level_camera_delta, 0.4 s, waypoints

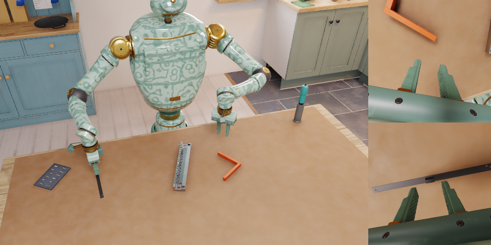R -417 1053 1076, 0 100 0, -36 0 93, 43. L 175 989 1248, 1 100 -1, -91 1 42, 31. Base. Camera 1108, -1 60 80, 100 1 0

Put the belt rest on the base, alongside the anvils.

R497513500500502500500 L500500500 B500500500
